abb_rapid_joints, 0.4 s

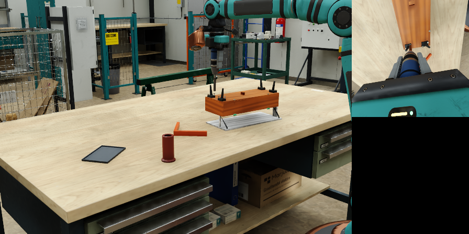R joints -10 9 83 0 87 -80, 742 118 257, 1 2 -100, -100 0 -1, 37. Camera -587 1229 505, 80 -54 -26, -57 -82 -2
MoveAbsJ [-9.8,9.1,83.2,0.2,87.4,-80.3], vmax, fine, tool0;
g_MoveTo 36.8;

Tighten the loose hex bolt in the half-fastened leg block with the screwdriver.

MoveAbsJ [-9.8,9.2,83.7,0.2,86.7,-80.4], vmax, fine, tool0;
g_MoveTo 26.8;
